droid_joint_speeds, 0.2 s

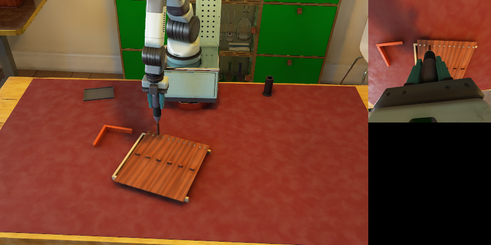R joints 22 21 7 137 -7 22 -5, 307 -122 198, 1 0 -100, 9 100 0, 34. Camera 1525 58 1129, -77 -4 -64, -5 100 -1

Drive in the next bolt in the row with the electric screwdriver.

[0.00, 0.01, -0.01, 0.00, 0.00, -0.02, 0.00, 0.99]
